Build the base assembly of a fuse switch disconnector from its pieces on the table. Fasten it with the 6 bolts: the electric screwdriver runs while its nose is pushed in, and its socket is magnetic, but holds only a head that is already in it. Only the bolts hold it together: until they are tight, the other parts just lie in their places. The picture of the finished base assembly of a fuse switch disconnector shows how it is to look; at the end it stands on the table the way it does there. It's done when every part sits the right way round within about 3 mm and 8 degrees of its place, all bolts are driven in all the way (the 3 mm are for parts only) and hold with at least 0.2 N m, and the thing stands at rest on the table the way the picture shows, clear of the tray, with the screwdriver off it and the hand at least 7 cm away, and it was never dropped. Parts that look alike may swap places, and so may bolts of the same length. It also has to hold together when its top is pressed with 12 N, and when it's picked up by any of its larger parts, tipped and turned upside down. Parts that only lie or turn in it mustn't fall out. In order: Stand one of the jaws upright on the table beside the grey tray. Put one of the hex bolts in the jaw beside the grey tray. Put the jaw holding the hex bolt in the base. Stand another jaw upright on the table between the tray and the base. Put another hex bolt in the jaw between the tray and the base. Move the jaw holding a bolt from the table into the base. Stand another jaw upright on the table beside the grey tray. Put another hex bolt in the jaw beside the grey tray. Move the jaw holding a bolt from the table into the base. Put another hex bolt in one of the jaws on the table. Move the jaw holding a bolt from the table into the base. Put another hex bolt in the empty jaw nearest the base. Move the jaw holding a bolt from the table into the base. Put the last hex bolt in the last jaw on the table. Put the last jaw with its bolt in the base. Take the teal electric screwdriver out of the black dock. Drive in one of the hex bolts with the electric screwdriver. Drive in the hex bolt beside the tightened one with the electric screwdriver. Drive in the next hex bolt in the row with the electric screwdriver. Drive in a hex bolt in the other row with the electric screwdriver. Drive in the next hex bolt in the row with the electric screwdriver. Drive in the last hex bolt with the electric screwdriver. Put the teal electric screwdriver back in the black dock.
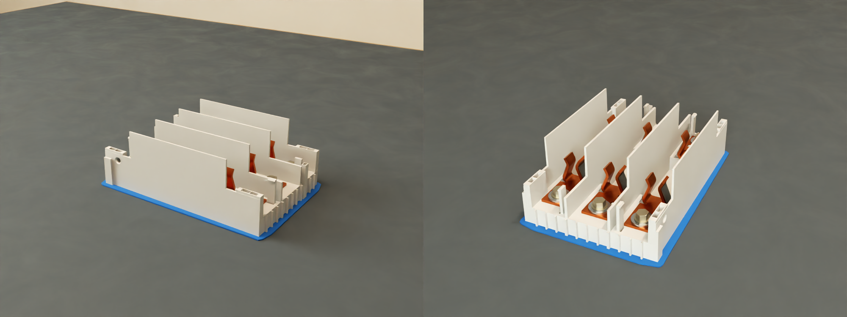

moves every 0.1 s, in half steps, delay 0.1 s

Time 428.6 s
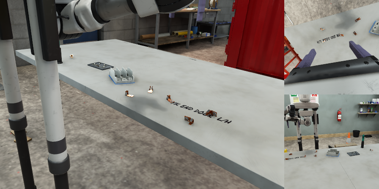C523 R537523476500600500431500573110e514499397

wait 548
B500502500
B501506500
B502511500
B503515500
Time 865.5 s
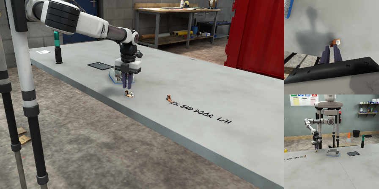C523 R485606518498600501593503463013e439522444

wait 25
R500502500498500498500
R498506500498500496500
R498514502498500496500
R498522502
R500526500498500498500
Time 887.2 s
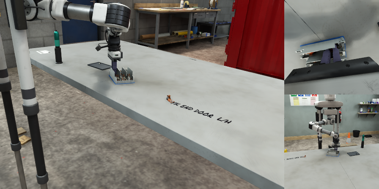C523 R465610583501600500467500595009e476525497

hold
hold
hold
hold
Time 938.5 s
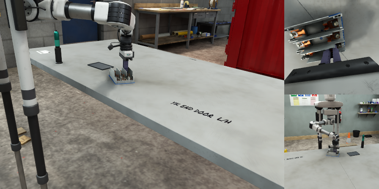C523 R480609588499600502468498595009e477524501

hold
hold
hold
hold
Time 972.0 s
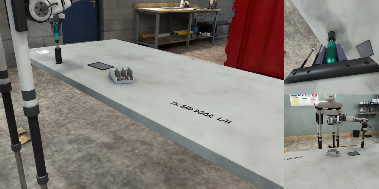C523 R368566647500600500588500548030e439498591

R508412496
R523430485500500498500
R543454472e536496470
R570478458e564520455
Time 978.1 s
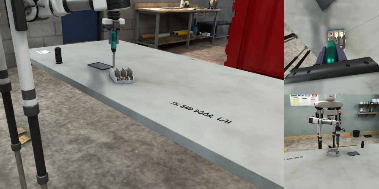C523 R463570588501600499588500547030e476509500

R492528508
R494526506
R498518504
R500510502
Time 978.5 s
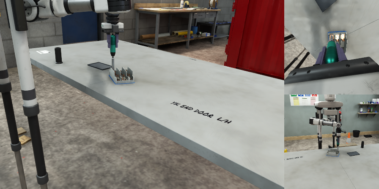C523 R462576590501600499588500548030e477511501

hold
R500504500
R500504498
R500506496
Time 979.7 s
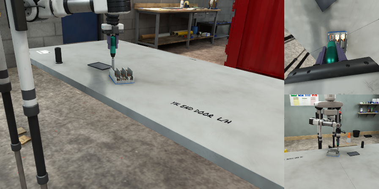C523 R462576589501600500588499547030e477512500

hold
hold
hold
hold
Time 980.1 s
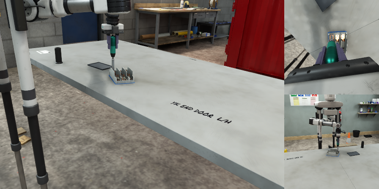C523 R462576589501600500588499547030e477512500

hold
hold
hold
R500504500
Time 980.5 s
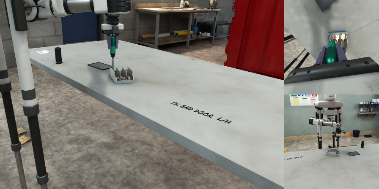C523 R462576589501600500588500547030e477512500

hold
hold
R500504498
hold
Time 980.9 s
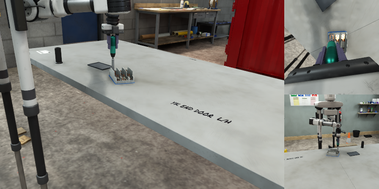C523 R462576589500600500588500547030e477512500

hold
hold
hold
hold
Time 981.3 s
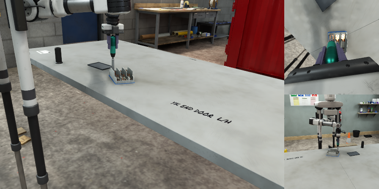C523 R462576589500600500588500547030e477512500

R500500498
R500494498
R502484496
R504468492
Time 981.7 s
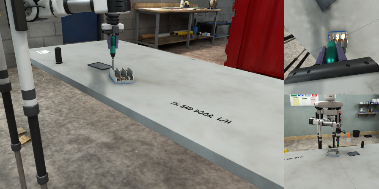C523 R462575589500600499588500547030e476511500

R505460490
R506464492
R506476496500500502500
hold
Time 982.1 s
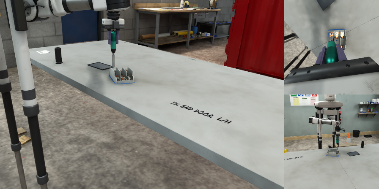C523 R463568587500600499588500548030e476508498

hold
hold
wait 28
R498502502
R496506506
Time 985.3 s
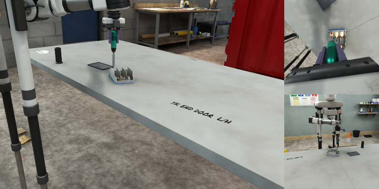C523 R463568587499600499588501548030e476508498

R495516510
R497524510
R496526508
R498524504
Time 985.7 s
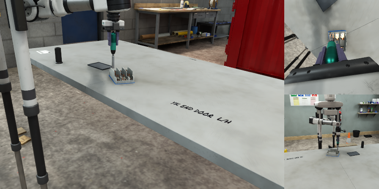C523 R463573589499600499588501548030e476510500

R496520502
R498512502
R500506502
R500502500
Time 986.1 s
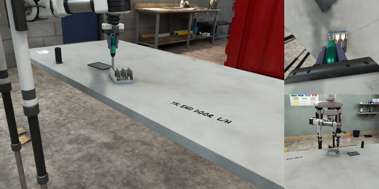C523 R462576590499600499588501548030e477511501

R500502498
R502502496
R504502494
R504504496
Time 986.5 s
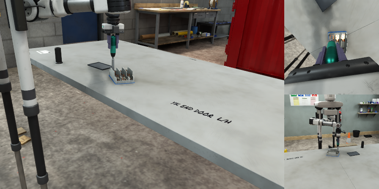C523 R463576589500600499588501548030e477511500

hold
R500504500
hold
hold
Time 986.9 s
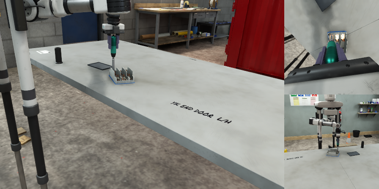C523 R463576589500600500588500548030e477512500

hold
hold
hold
hold
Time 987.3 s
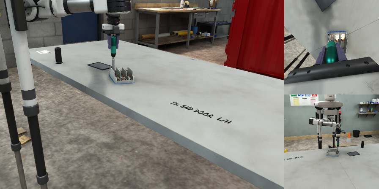C523 R463576589500600500588500548030e477512500

hold
hold
hold
hold
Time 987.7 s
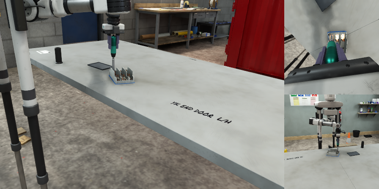C523 R463576589500600500588500548030e477512500

hold
hold
hold
hold
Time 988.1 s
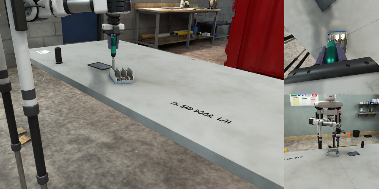C523 R463576589500600500588500548030e477512500

hold
R500502498
R500496498
R500486498
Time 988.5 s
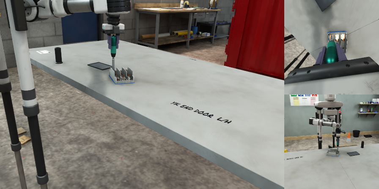C523 R463576589499600500588501548030e476512500

R500470496
R500460492
R499464490502498498500
R502476492
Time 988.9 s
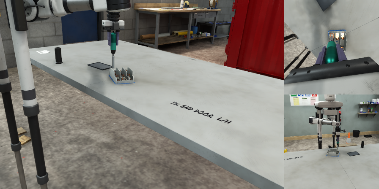C523 R463569588500600500588500548030e476508498

R502488498500500500500
R500496500
hold
hold
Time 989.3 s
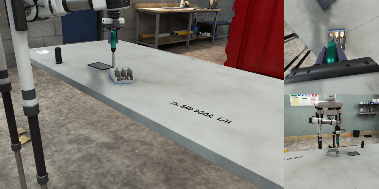C523 R463568587500600500588500548030e475508498

hold
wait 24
R500500504
R500502508
R501504510
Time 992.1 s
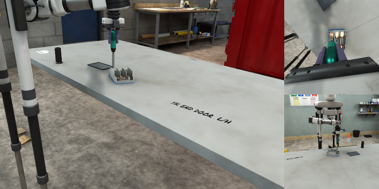C523 R463568588500600500588500548030e476508499

R498504508
R500506506
R500508504
R500510502
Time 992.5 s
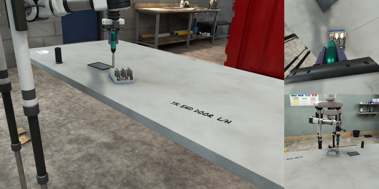C523 R463570589500600500588500548030e476509500

R498512502
R498512500e502514500
R500512500
R500510498
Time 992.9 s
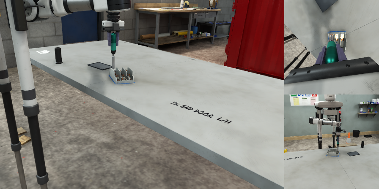C523 R463573589500600500588500548030e476511500

R500510500
R500510498
R500510498
R498510498
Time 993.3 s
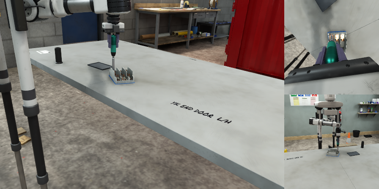C523 R463575589500600500588500548030e477512500

R498510500
R498510500
R498512498
R498512496
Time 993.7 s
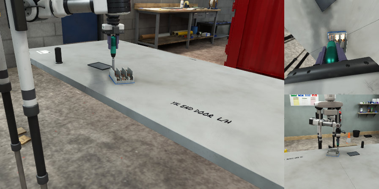C523 R463576589500600500588500548030e477513500

R498514496
R500514496
R500514498
R500516498
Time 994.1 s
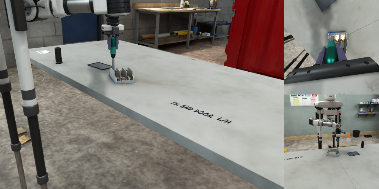C523 R462577589501600501588499548030e476513499

hold
R500516498
hold
R500518498
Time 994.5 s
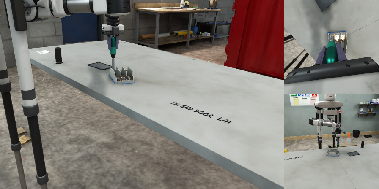C523 R462577589501600501588499548030e477513500

hold
hold
R500520498
hold
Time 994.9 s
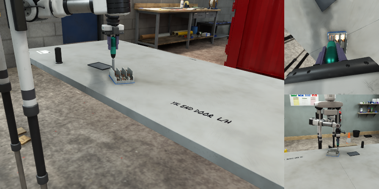C523 R462577589501600501588499548030e477513500

hold
hold
R500522498
hold
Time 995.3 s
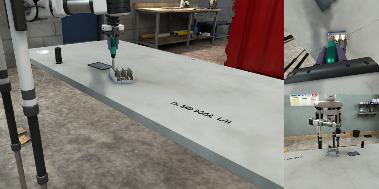C523 R462577589501600501588499548030e477513500

hold
R500524500
hold
R502500502500500500500
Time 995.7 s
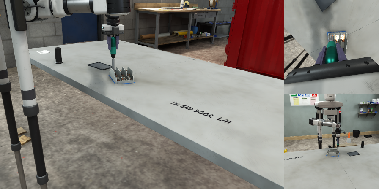C523 R463577589500600501588499548030e477513500

R500500500
hold
R500506500500500500500
hold
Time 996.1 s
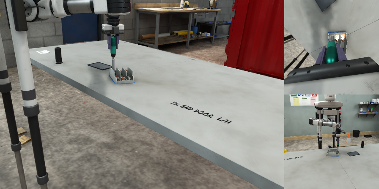C523 R462576589501600501588499548030e477512500

hold
hold
hold
hold
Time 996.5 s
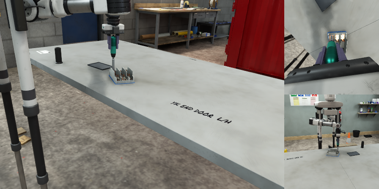C523 R463576589500600500588500548030e477512500

hold
hold
hold
hold
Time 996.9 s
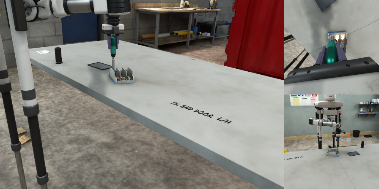C523 R463576589500600500588500548030e477512500

hold
hold
hold
hold
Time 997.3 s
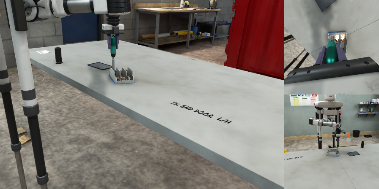C523 R463576589500600500588500548030e477512500

hold
hold
hold
hold
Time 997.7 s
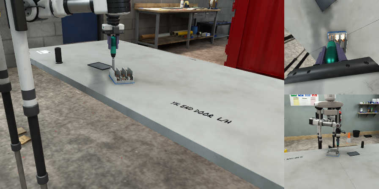C523 R463576589500600500588500548030e477512500

hold
R500504498
R498502498
R498494498
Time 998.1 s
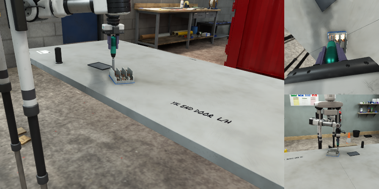C523 R463576589500600501588499548030e476512500

R500482500
R502472498
R502464494
R502468492
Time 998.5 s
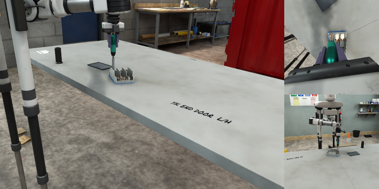C523 R463572589500600500588500548030e476510499

R502480492
R504490494
R502496496498500502500
hold
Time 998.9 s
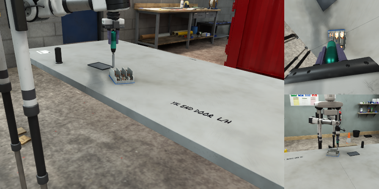C523 R463569587500600500588500548030e475509498

hold
hold
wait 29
R500500500
R500504504
